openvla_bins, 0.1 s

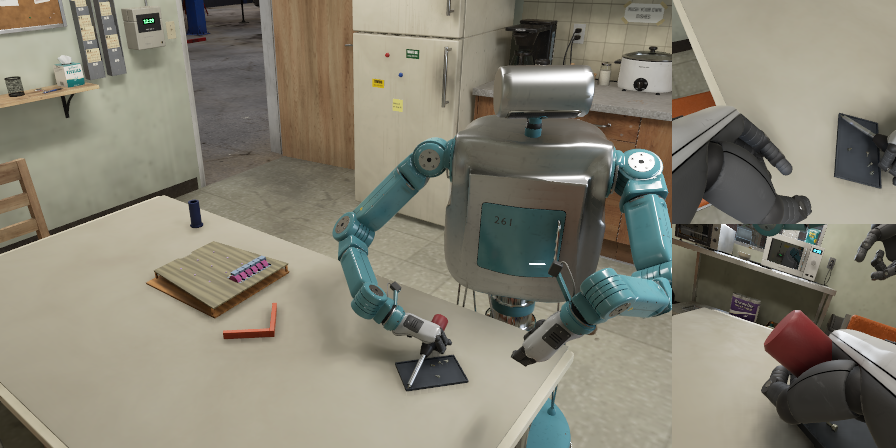R 259 311 1403, 53 69 49, 66 3 -75, 0, tips 34 65 102, 20 39 66, 5 39 65. L 373 243 1148, -8 30 95, 65 -71 28, 14, tips 15 -26 124, 15 -68 125, 7 -44 74. Base. Camera 899, -3 -90 -43

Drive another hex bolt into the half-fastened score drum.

128 128 128 128 128 128 0 128 128 128 128 128 128 128 128 128 128 128 128 128 128 128 38 128 128 128 128 128 128 128 128 128 128 128 128
